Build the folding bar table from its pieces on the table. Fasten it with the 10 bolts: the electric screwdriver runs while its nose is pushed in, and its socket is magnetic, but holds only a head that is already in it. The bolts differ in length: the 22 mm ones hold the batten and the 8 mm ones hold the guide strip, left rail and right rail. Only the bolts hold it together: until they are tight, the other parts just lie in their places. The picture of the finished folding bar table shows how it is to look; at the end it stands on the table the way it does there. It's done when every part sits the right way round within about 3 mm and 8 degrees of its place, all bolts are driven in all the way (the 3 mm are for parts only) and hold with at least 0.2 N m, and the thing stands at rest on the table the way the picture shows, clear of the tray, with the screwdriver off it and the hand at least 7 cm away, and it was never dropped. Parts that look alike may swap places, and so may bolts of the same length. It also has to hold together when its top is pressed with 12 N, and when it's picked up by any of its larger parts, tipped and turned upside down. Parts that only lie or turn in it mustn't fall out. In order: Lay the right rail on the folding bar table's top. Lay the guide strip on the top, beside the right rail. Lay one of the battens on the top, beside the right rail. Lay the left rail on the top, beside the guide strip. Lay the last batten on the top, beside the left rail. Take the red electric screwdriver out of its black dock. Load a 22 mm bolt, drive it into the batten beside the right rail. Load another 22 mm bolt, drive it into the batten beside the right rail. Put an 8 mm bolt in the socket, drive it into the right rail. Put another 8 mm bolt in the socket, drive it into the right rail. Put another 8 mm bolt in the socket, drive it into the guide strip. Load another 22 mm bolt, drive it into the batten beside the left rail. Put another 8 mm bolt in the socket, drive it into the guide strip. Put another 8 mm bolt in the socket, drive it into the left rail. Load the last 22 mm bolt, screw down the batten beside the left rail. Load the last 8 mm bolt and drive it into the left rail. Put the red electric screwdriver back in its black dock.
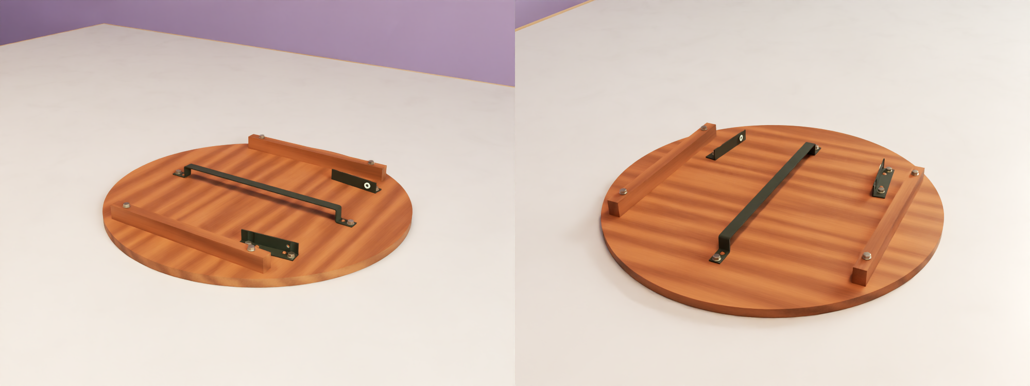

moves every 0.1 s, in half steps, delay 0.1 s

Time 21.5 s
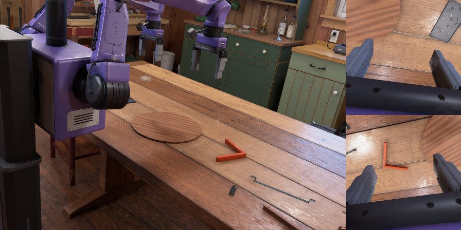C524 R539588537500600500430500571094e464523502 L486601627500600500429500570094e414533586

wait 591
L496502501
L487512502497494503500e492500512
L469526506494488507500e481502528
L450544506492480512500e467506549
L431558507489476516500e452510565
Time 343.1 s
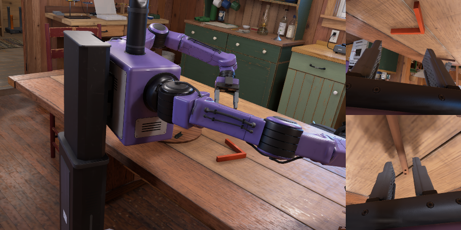C524 R673662448533594505487500599031e574593431 L572633581498570428600502499069e492577635

R508522502
R504510501500500500495
hold
R500500500
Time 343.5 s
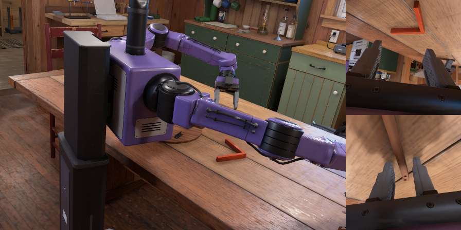C524 R674665448533594505487500599029e576594433 L572633581499570428600501499069e492577635

hold
hold
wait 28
R500500500500500500471
hold
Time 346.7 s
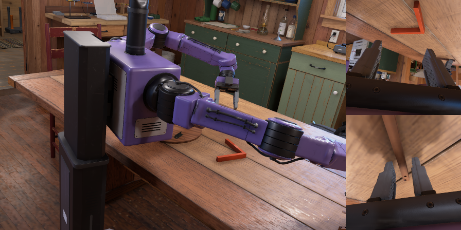C524 R674665448533594505487500599027e576594433 L572633581498570428600501499069e492577635

hold
hold
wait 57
L500500500500500500489
R500484500 L498498499497496497500
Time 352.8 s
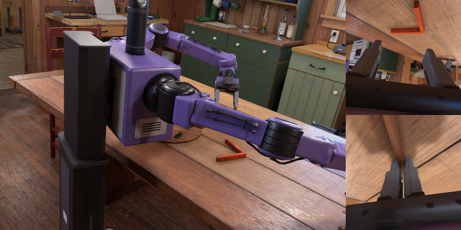C524 R674665448533594505487500599010e576594433 L572633581498570428600501499066e492577635

R499462502 L496496501493488494488
R489442516505502504500 L493494502486478490500
R470434539510508509500 L489490503481468486490
R447442566516512517500 L486488504473462484500
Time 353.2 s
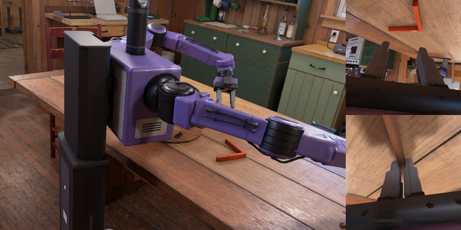C524 R674659450533594506487498599010e574591431 L572632581507566425600498508036e485578639

R429458586522516523500 L486488504470460483500
R417470599527518529500 L486488504468462482500
R413474606528520531500e488494484 L484488504465462484500
R410476607528520533500 L482486505463464483500
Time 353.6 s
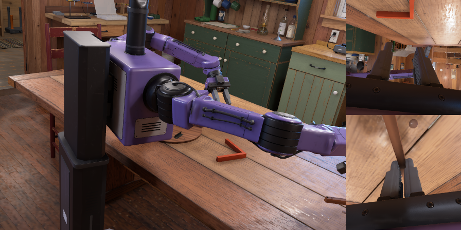C524 R662652464522596516498484599010e572588427 L569630581531550419595491531036e471584646

R410476609525520534500 L481486507461466484500
R410476607525520534500 L481484507459470484500
R410476607523520534500 L481484507456474485500
R411478605523520536500 L481484507456476485500
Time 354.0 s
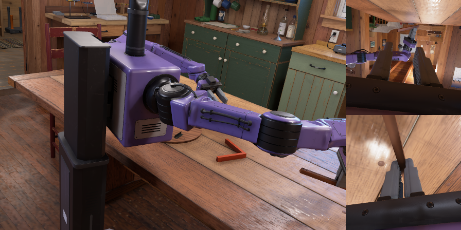C524 R647648482506596528514471595010e571586426 L566628582551528418586492551036e458593649

R411480605523520536500e503500503 L483486510460480486500
R409482605522518538500 L485490508468484489500
R407484604522518538500 L490492507476488491500
R407484604522518540500 L493494504483492495500
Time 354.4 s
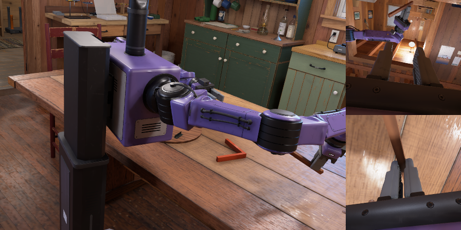C524 R632644500491591540532464588010e571586427 L563625583561506421579499561036e451601648

R409484605520518539500
R409484607519518541500e512504516
R409486607517518540500
R410490607517516540500
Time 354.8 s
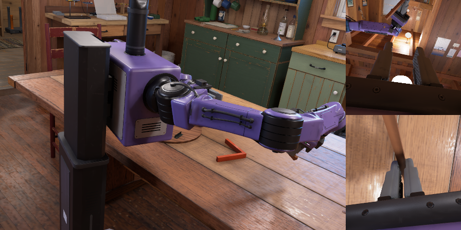C524 R617641518476582552549464579010e573586429 L562625584564500423577501564036e450601648

R412494608517516542500
R412494610515514542500e521512535
R412492610514514544500
R412490610514514544500
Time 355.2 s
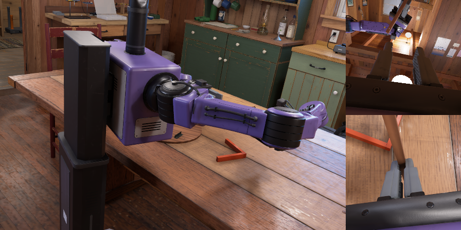C524 R602640536463570561563471572010e577587435 L562625584564500423577501564036e450602648

R414490608514514544500
R413492606512512543500e523522548
R411494605512512543500
R415496600510510543500
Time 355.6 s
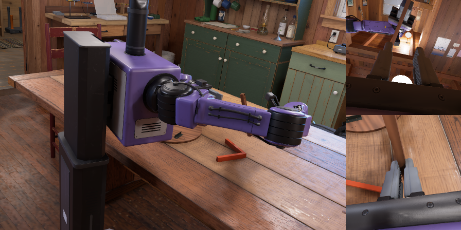C524 R587638554452554569574484565010e580590443 L562625584564500423577501564036e450601648

R421496592510510538500
R436496575509508534500
R452496557507506525500
R471498535506504516500
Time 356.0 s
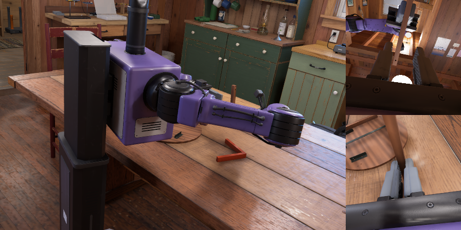C524 R574638569445539574579497561010e583594451 L562625584564500423577501564036e450601648

R486500519
hold
R499500502
hold
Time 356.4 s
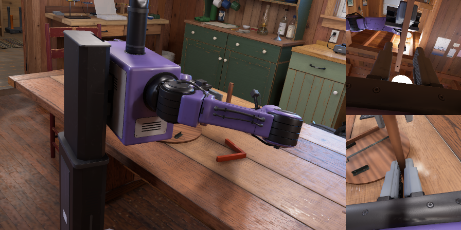C524 R572638572444535575580500560010e583595453 L562625584564500423577501564036e450601648

hold
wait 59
L507500492501502498496
L521500477499504498500
L534502462499504498497
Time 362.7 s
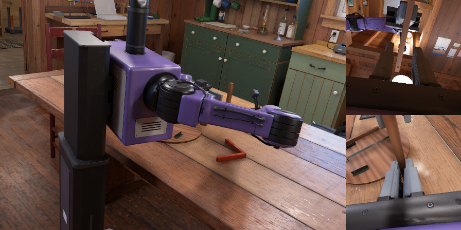C524 R572638572444535575580500560010e583595453 L564625583563500422578500563032e452602648

L541502452
L537502452500502500500
L531500457
L522500469
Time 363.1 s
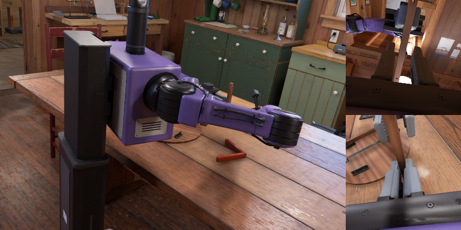C524 R572638572444535575580500560010e583595453 L570625575561499421579501561029e460604647

hold
hold
hold
L500500500
L500500500500500500471
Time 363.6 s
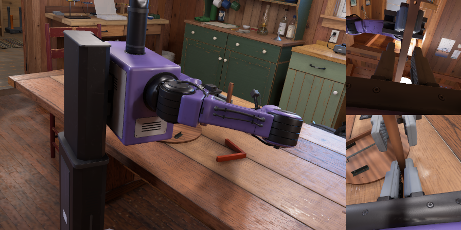C524 R572638572444535575580500560010e583595453 L572625573561499421579500561029e462605647

hold
hold
hold
hold
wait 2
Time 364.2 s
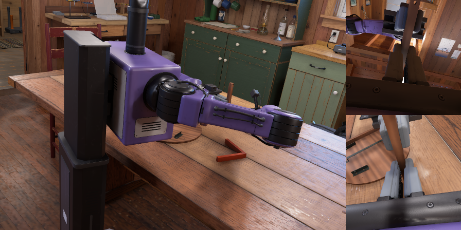C524 R572638572444535575580500560010e583595453 L572625573561499421579500561010e463605647

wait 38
R500500500500500500515
R507496492500500500514
R514490479e497502482
R524484467
R528480460
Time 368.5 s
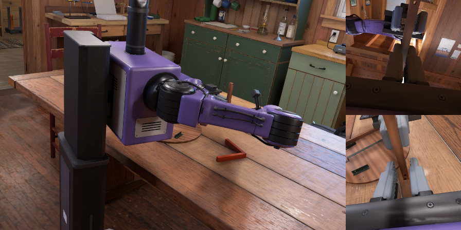C524 R573637570444535575580500560024e583595450 L572625573561499421579501561010e462606647

R530480463
R524484467
R517490478 L496502501506500500500
L489508501516502501500
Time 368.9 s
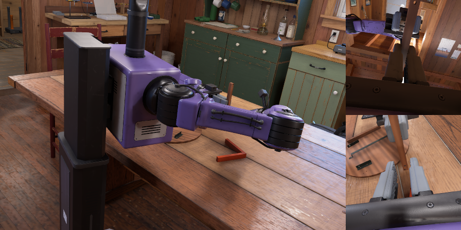C524 R578634564444535575580500560024e581594446 L572625573561499421579500561010e462606647

L483514501531504501500
L477518502545504503500
L474522503553506503500
L471522506557508504500
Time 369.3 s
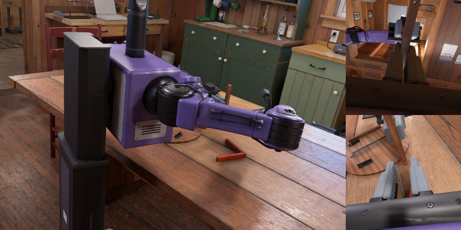C524 R579633563444535575580500560024e581594446 L569628573560515421580489559010e461597648

L472526509559510505500
L472528509558512507500
L472530511558514507500
L472530511558516509500e526384474
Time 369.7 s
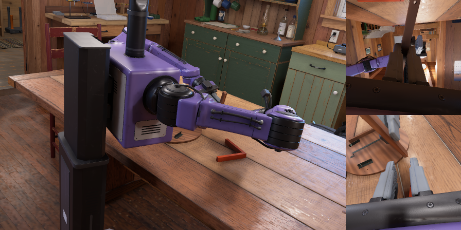C524 R579633563444535575580500560024e581594446 L564632574555542427584473548010e462580647

Re500502500 L473530513558518509500
L473530513557520510500e538386457
L471534512555522512500
L471532512555524512500
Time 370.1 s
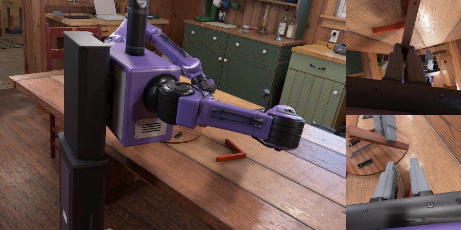C524 R579633563444535575580500560024e581594446 L559637576545566440589465528010e467562641

L469534512552526513500
L467532513552526515500
L463532512551528517500
L461534512549530518500
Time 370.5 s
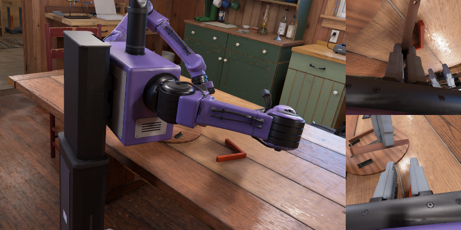C524 R579634563444535575580500560024e581594446 L554643578531585458594467503010e475548630

L460534509546532520500
L457534510546532522500
L455534510543532523500
L454534509543532525500
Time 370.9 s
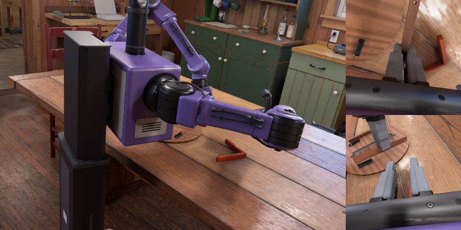C524 R579633563444535575580500560024e581593446 L547649580514597479596481478010e483540618

L460542509536528521500
L471552508527520516500
L482558505516512509500
L491554504
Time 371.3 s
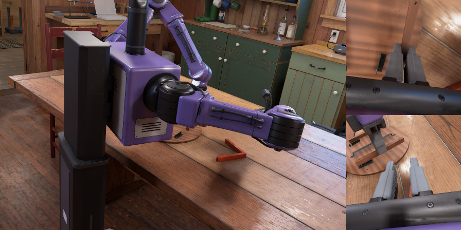C524 R579633563444535575580500560024e581593446 L541656581501600498592498461010e491539608

L498538501
L500520500500500500500
hold
hold
